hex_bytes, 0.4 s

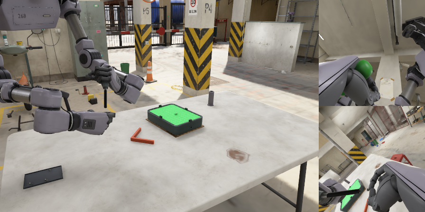R -199 343 790, 13 28 95, 97 15 -18, 0, tips 15 40 108, 21 50 109, 5 44 66, -12 42 58, -27 39 53. L -287 212 928, -94 -20 -28, -32 82 48, 0, tips 15 -22 123, 19 -28 115, 5 -43 76, -11 -39 75, -26 -36 73. Base. Camera 641, 0 37 93, 100 1 0

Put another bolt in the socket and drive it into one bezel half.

8187EB81E7DE7C780EFFF800800800800800800800800800800800800800800800800800800800800800FFF800800800800800800800800800800800800800800800800800800
